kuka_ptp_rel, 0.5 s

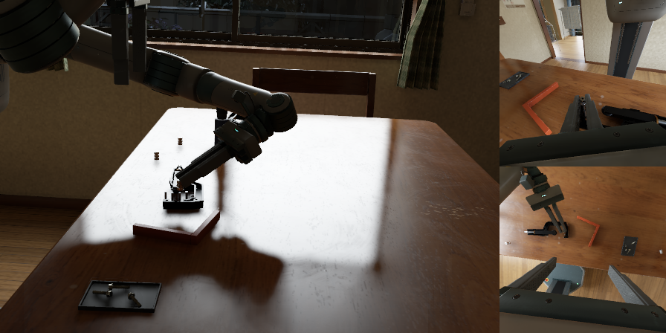R joints 97 38 -63 116 -70 115 -96, 489 -185 308, 0 0 -100, 0 -100 0, 128. L joints 74 1 -78 40 -53 108 -106, 572 -71 64, -76 -40 -51, -48 88 3, 13. Torso joints 600. Base. Camera 748 -1251 490, -3 95 -31, 100 5 4

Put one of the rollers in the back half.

L: PTP_REL {A1 0.10, A2 -0.40, A3 -0.65, A4 -0.08, A5 -0.76, A6 -0.29, A7 0.57}
L: GRIP(0.0)
